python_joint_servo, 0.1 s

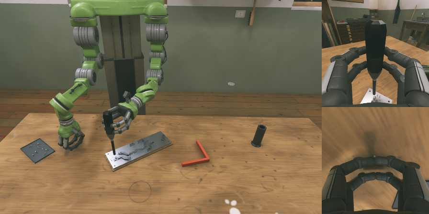R joints 14 -16 83 33 42 -126 76, 492 -311 8, -3 -3 -100, 70 -72 0, 0, tips 18 -7 130, 18 6 131, -18 6 131, -18 -6 131. L joints -20 -18 64 60 59 -40 54, 636 -113 212, 70 -70 -12, -71 -71 -1, 27, tips 18 21 146, 18 -22 146, -18 -22 146, -18 21 145. Torso joints 612. Base. Camera 1292 -64 717, -81 20 -55, 23 97 1
right.servo_j([0.243, -0.273, 1.441, 0.578, 0.738, -2.207, 1.330])
right.gripper.move(0.000)
right.move_thumb(0.018, -0.007, 0.130)
right.move_index(0.018, 0.006, 0.131)
right.move_middle(-0.018, 0.006, 0.131)
right.move_ring(-0.018, -0.006, 0.131)
left.servo_j([-0.340, -0.306, 1.125, 1.050, 1.030, -0.700, 0.937])
left.gripper.move(0.027)
left.move_thumb(0.018, 0.021, 0.146)
left.move_index(0.018, -0.022, 0.146)
left.move_middle(-0.018, -0.022, 0.146)
left.move_ring(-0.018, 0.021, 0.145)
torso.move(0.612)
base.move(0.000, 0.000, 0.000)

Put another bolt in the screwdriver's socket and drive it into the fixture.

right.move_thumb(0.018, -0.001, 0.127)
right.move_index(0.019, -0.003, 0.125)
right.move_middle(-0.018, -0.004, 0.125)
right.move_ring(-0.018, 0.004, 0.125)
left.servo_j([-0.340, -0.307, 1.127, 1.051, 1.029, -0.701, 0.938])
left.gripper.move(0.012)
left.move_thumb(0.018, -0.009, 0.131)
left.move_index(0.018, 0.022, 0.121)
left.move_middle(-0.018, 0.020, 0.122)
left.move_ring(-0.018, -0.022, 0.119)
